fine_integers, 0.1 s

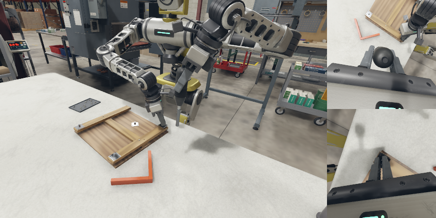R 319 159 55, -21 27 -94, 78 63 0, 6. L 440 297 305, 11 -41 -90, -97 -25 0, 36. Base. Camera 857 522 481, -73 -49 -48, -58 82 4
31919,15942,5546,-12109,-25457,-2183,633,44044,29698,30503,22409,-17282,5023,3576,0,0,0

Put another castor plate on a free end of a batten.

31914,15943,5197,-12179,-25473,-2201,0,44020,29699,30613,22406,-17282,5031,2580,-19,-2,1
